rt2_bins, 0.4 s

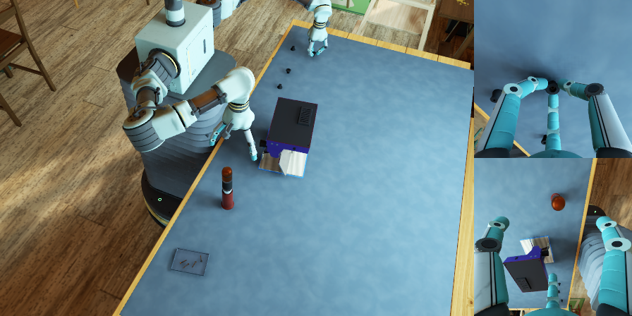R 398 -306 1074, 0 0 -100, -86 51 0, 142, tips 0 -82 147, 71 41 147, -71 41 147. L 422 608 783, 0 -1 -100, 97 24 0, 20, tips 0 17 146, 16 -9 146, -16 -9 146. Base. Camera 713 -1063 2034, -24 57 -79, 92 40 1

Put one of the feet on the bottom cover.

0 128 128 128 128 128 128 0 128 128 128 128 128 128 128 128 128 128 128 140 128 128 128 245 128 128 128 128 128 128 128 128 128 128 128 128
